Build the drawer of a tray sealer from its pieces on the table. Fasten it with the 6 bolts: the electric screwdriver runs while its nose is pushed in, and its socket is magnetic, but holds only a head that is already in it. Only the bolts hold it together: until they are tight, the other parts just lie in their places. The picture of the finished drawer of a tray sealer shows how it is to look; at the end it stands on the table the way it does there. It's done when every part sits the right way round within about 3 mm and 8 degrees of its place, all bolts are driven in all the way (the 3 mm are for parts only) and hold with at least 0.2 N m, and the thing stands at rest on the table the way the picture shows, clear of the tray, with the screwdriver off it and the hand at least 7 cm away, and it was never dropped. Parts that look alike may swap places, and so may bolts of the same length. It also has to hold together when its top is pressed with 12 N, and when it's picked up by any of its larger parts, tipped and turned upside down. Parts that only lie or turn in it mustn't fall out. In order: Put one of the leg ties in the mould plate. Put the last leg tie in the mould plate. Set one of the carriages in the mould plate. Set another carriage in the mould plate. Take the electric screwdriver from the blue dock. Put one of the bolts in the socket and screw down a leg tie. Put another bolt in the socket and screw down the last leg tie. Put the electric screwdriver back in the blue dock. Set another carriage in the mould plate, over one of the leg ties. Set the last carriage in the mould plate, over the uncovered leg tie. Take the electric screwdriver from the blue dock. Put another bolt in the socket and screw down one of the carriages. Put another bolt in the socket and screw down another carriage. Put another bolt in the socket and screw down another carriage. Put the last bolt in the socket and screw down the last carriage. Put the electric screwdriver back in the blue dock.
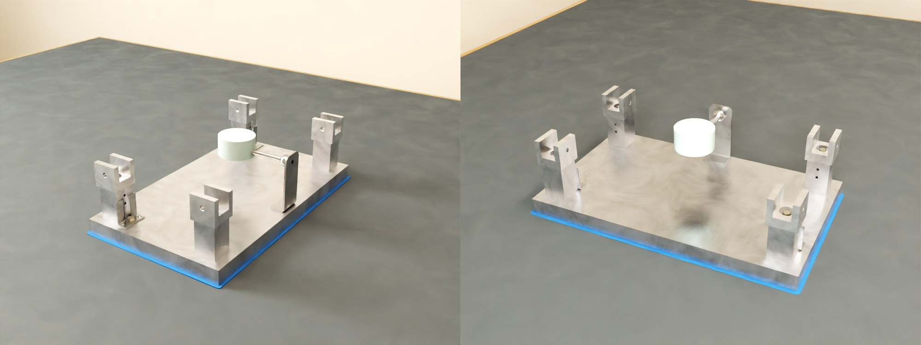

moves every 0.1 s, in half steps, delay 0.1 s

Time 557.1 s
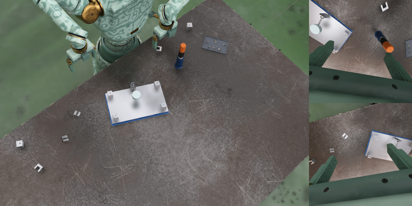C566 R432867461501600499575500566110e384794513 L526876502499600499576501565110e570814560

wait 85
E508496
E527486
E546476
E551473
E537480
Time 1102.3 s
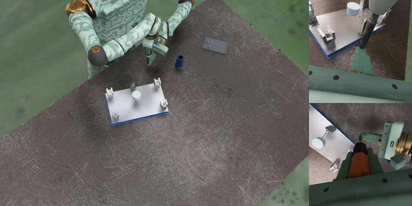C566 R509893499501600499528500596030e452840456 L509928499455550426414501552000e565916605

hold
hold
hold
hold
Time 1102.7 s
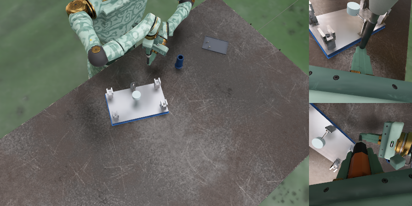C566 R509893499501600499528500596030e452840456 L509928499455550426415501552000e565916605

hold
hold
hold
hold
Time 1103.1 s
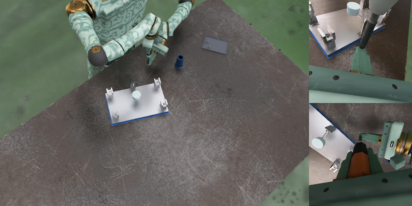C566 R509893499501600499528500596030e452840456 L509928499455550426415501552000e565916605

hold
hold
hold
hold
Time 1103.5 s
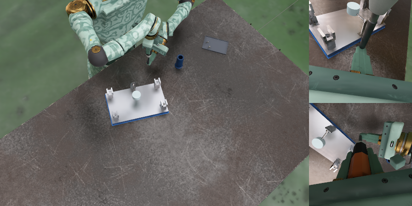C566 R509893499501600499528500596030e452840456 L509928499455550426415501552000e565916605

hold
hold
hold
hold
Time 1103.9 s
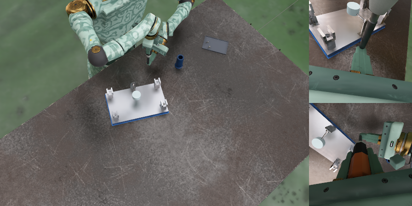C566 R509893499501600499528500596030e452840456 L509929499455550426415501552000e565916605

hold
hold
hold
hold
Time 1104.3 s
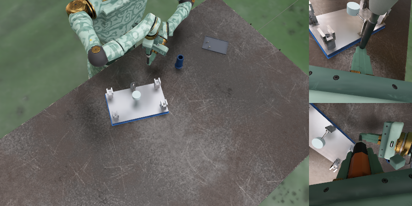C566 R509893499501600499528500596030e452840456 L509928499455550426415501552000e565916605

hold
hold
hold
hold
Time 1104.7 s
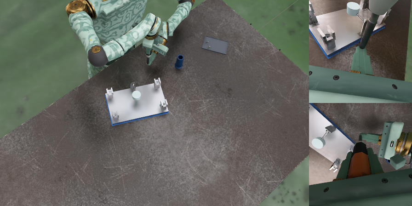C566 R509893499501600500528500596030e452840456 L509928499455550426414501552000e565916605

hold
hold
hold
hold
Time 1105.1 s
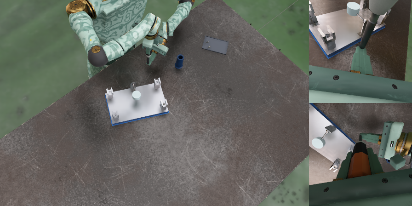C566 R509893499501600499528500596030e452840456 L509928499455550426415501552000e565916605

hold
hold
hold
hold
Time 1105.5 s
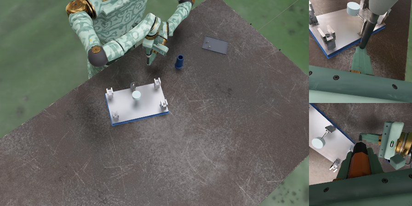C566 R509893499501600499528500596030e452840456 L509928499455550426415501552000e565916605

hold
hold
hold
hold
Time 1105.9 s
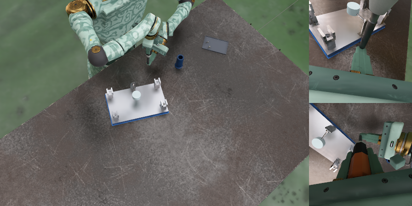C566 R509893499501600499528500596030e452840456 L509928499455550426415501552000e565916605

hold
hold
hold
hold
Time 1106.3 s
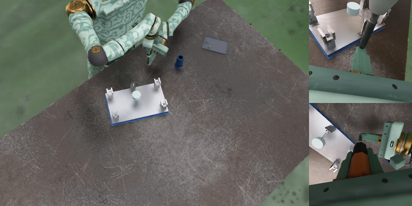C566 R509893499501600499528500596030e452840456 L509928499455550426415501552000e565916605

hold
hold
hold
hold
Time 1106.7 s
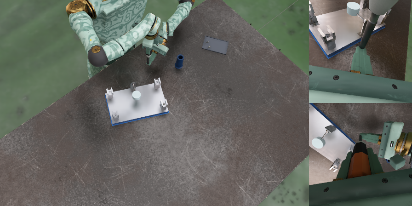C566 R509893499501600499528500596030e452840456 L509928499455550426415501552000e565916605

hold
hold
hold
hold
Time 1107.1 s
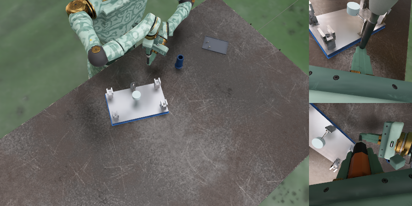C566 R509893499501600499528500596030e452840456 L509928499455550426415501552000e565916605

hold
hold
hold
hold
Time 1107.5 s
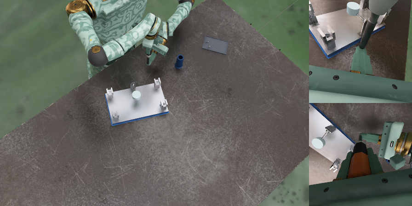C566 R509893499501600499528500596030e452840456 L509928499455550426415501552000e565916605

hold
hold
hold
hold
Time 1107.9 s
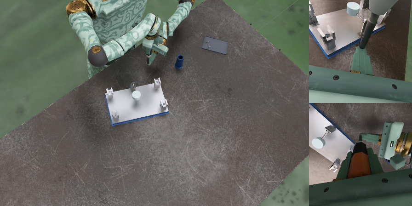C566 R509893499501600499528500596030e452840456 L509928499455550426415501552000e565916605

hold
hold
hold
hold
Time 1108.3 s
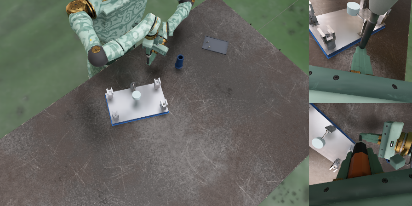C566 R509893499501600499528500596030e452840456 L509929499455550426415501552000e565916605

hold
hold
hold
hold
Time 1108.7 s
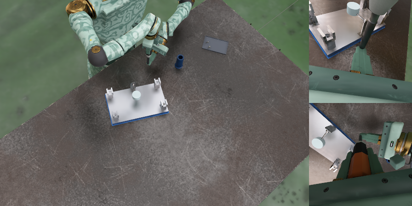C566 R509893499501600499528500596030e452840456 L509928499455550426415501552000e565916605

hold
hold
hold
hold
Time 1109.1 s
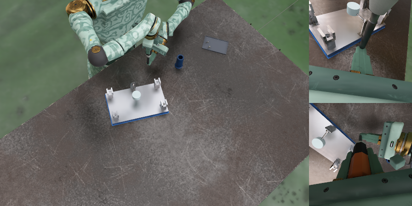C566 R509893499501600499528500596030e452840456 L509928499455550426415501552000e565916605

R499502502
R499500502
hold
hold
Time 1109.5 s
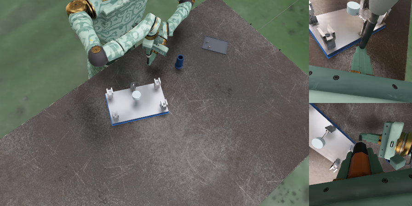C566 R509893499501600499528500596030e452840456 L509929499455550426415501552000e565916605

R499498502
hold
hold
L500498500500500500514
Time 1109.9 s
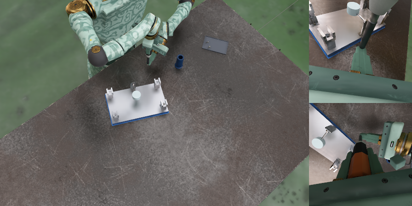C566 R509893499501600499528500596030e452840456 L509928499455550426415501552000e565916605

L500498500500500500513
hold
hold
hold
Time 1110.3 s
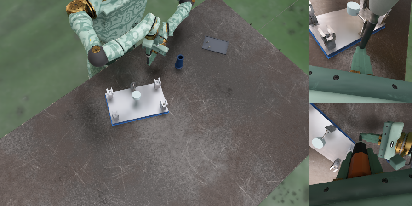C566 R509893499501600499528501596030e452840456 L509928499455550426415501552000e565916604

hold
L499500502
hold
hold
hold
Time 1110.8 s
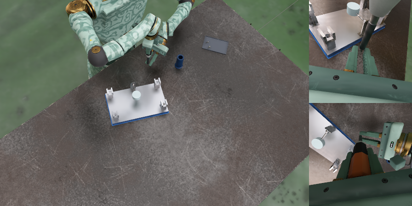C566 R509893499501600500528500596030e452840456 L509928499455550426415501552013e565916605

hold
hold
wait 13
R500496500
R498490499 L500498503
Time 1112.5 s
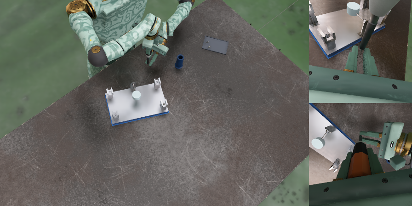C566 R509893499501600500528500596030e452840456 L509928499455550426415501552013e565916605

R495482496 L500498506
R490478487 L505496512
R482480472 L512494520502498501500
R471484451 L524490531508494506500
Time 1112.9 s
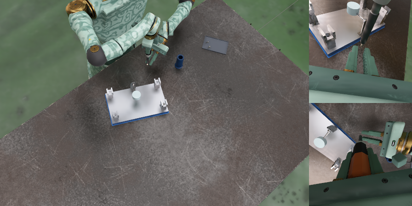C566 R508890498501600500528500596030e450838456 L510928500455550426415501552013e566916606

R459488434e436512477 L540488539517488511500
R451494419 L562484545530480517500e532466540
R447500411 L579486546542470525500
R445502411 L589490552551458530500
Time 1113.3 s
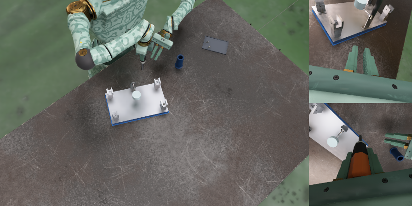C566 R500889484501600500528500596030e437841451 L519926508458556428411488543013e570912613

R443508410 L593502558557450532500
R445504404 L597506556558446534500
R447502405e432526500 L598508554558442531504
R445502411 L594510556556438527500
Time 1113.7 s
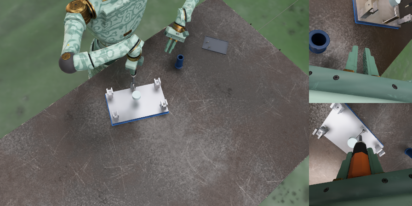C566 R489890464501600500528500596030e419845449 L538926520465572440410457500013e576902622

R443504412 L591516559553434524500
R446506409 L593524561550432519497
R450506410 L594530559548432515500
R454506419 L595532558545430512500
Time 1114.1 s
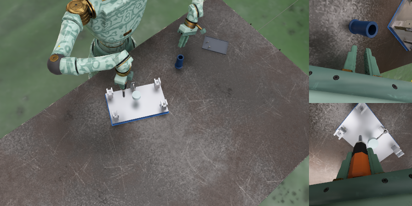C566 R477891445501600500528500596030e406850450 L558930533475587457432453444014e579893628

R459510431 L594532556542428509500
R470514448 L592532555540428505500
R480518468 L590536555538428501500
R491516482 L588540557537428497500
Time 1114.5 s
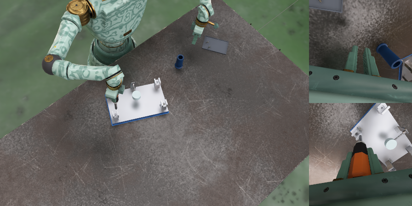C566 R469893430501600500528500596030e401853452 L578937545485596475475472407014e581888631

R500512494 L583542557534430494500
R502506501 L572540551526438494500
L560534538521450491500
L542526525515464492500
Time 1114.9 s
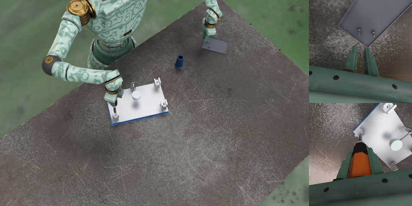C566 R468897428501600500528500596030e400854452 L596946558496600495528496404014e581888630

L525516514510478495500
L510508506504490498500
hold
hold
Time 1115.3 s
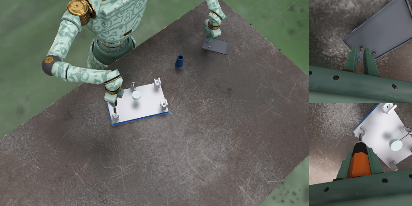C566 R468897428501600500528500596030e400854452 L601949560499600501541501409014e581889629

hold
hold
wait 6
R497500500
R497504500
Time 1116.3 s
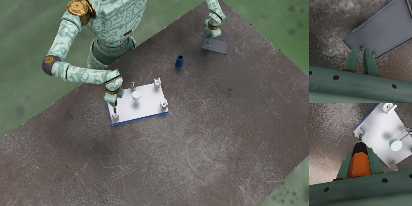C566 R468897428501600500528500596030e400854452 L601949560499600501541501409014e581889629

R500508500
R502512501
R502512501
R499510502
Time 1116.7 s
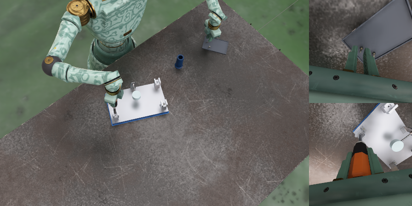C566 R468899428501600500528500596030e400855452 L601949560499600501541501409014e581889629

R499506502
R500502500
hold
hold
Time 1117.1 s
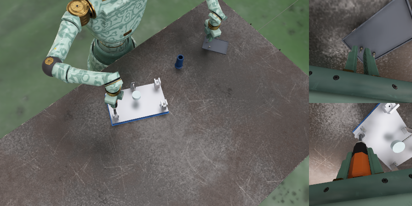C566 R468901428501600500528500596030e400856452 L601949560499600501541501409014e581889629

R499498502
hold
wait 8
R500498503
hold
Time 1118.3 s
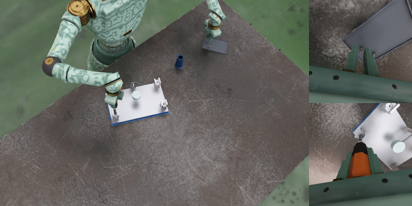C566 R468901428501600500528500596030e400856452 L601949560499600501541501409014e581889629

R500500503
R500502503
R499504502
R497504500
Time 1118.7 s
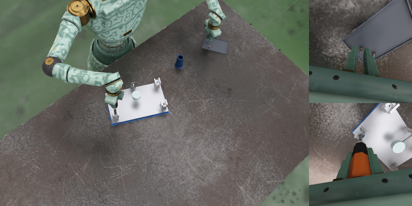C566 R468902428501600500528500596030e400857452 L601949560499600501541501409014e581889629

R499506502
R499508502
R502508501
R500508500
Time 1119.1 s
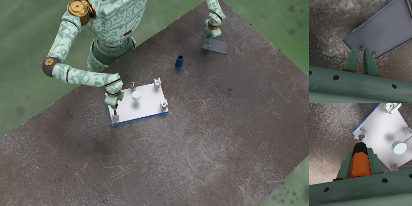C566 R468905428501600499528500596030e400858452 L601949560499600501541501409014e581889629

hold
R499496502
hold
hold
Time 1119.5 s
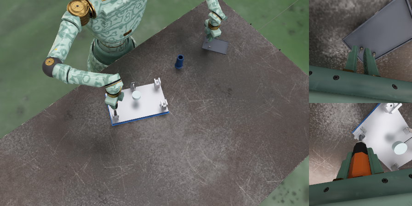C566 R468905428501600499528500596030e400858452 L601949560499600501541501409014e581889629

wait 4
R500500503
R500506503
R499510502
R500512500
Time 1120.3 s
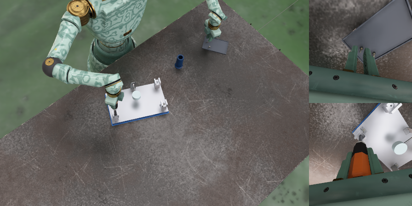C566 R468905428501600499528501596030e400858452 L601949560499600501541501409014e581889629

hold
R499508502
R499508502
R499510502
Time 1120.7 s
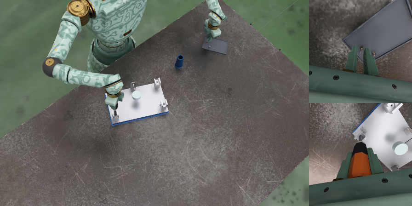C566 R468906428501600499528501596030e400858452 L601949560499600501541501409014e581889629

hold
R500510500
hold
hold
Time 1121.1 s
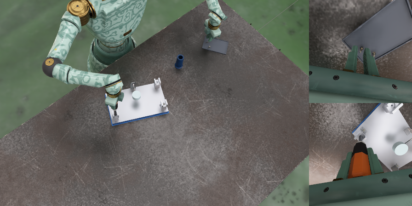C566 R468906428501600499528501596030e400859452 L601949560499600500541501409014e581889629

R499510502
hold
R499510502
R500510500
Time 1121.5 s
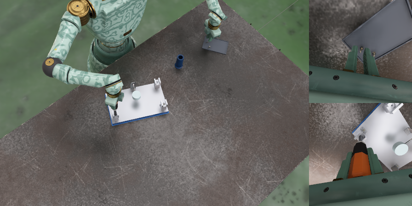C566 R468906428501600499528501596030e400859452 L601949560499600500541501409014e581889629

hold
R500510500
R499510502
R499510502
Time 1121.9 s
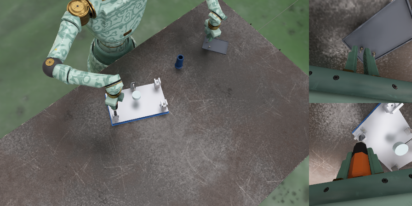C566 R468906428501600499528501596030e400859452 L601949560499600500541501409014e581889629

hold
R500510500
R500512500
hold
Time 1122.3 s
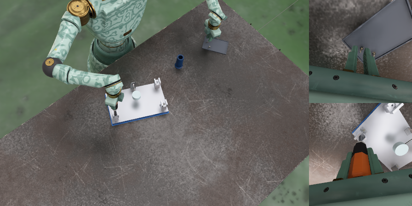C566 R468907428501600499528501596030e400859452 L601949560499600500541501409014e581889629

hold
hold
hold
hold
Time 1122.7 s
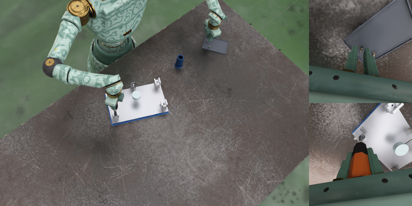C566 R468907428501600499528501596030e400859452 L601949560499600500541501409014e581889629

R499510502
hold
R499512502
hold
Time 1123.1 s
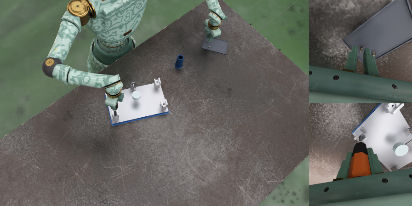C566 R468907428501600499528501596030e400859452 L601949560499600500541501409014e581889629

hold
hold
hold
hold
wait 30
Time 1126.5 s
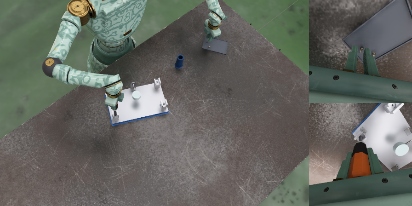C566 R468907428501600499528501596030e400859452 L601949560499600500541501409014e581889629

hold
hold
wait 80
R500510500
R499508502 L501506498
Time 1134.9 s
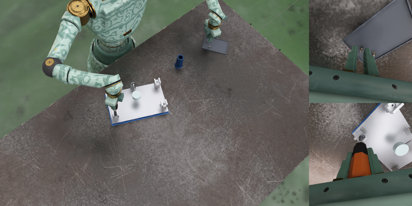C566 R468907428501600499528501596030e400859452 L601949560499600500541501409014e581889629

R499502502 L503512497500498500500
R499488502 L501516498500496500500
R499476502 L500516497
R500466503 L500516497500498500500
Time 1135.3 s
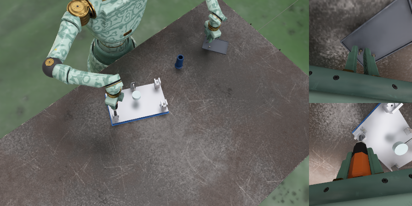C566 R468906428501600499528501596030e400858452 L601952560499600501543501410014e581890629

R500458503 L500514500
R502462501 L502510501
R502474501 L502508501
R499486502
